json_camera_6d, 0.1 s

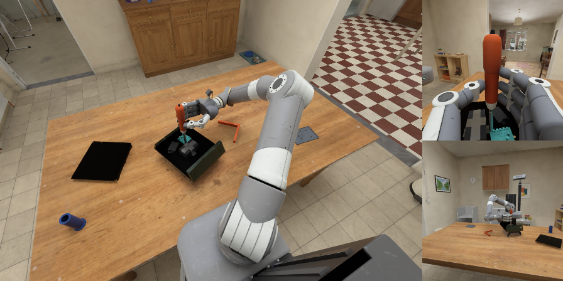R -116 -82 758, -76 50 -42, -65 -58 49, 23, tips 0 -26 175, 30 20 178, 0 20 178, -30 21 178. Base. Camera 773, 0 -62 -79
{"arm": {"position": [-0.116, -0.082, 0.758], "rotation": [0.000, -0.649, -0.761, -0.655, -0.575, 0.490], "gripper": 0.023, "thumb": [0.000, -0.026, 0.175], "index": [0.030, 0.020, 0.178], "middle": [0.000, 0.020, 0.178], "ring": [-0.030, 0.021, 0.178]}, "base": [0.000, 0.000, 0.000]}

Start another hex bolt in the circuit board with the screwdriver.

{"arm": {"position": [-0.117, -0.082, 0.758], "rotation": [0.001, -0.649, -0.761, -0.655, -0.575, 0.490], "gripper": 0.008, "thumb": [0.000, -0.003, 0.167], "index": [0.030, 0.008, 0.174], "middle": [0.000, 0.006, 0.173], "ring": [-0.030, 0.009, 0.173]}, "base": [0.000, 0.000, 0.000]}
